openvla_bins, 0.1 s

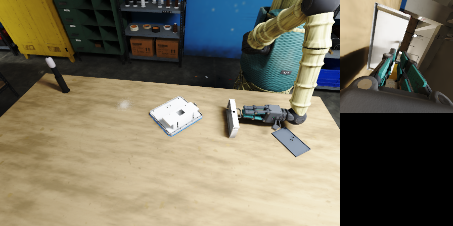R 383 -5 914, -99 -8 8, -1 -68 -73, 15. Base. Camera 750, -1 -68 -73

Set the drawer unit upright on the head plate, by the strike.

124 128 128 128 128 128 32 128 128 128
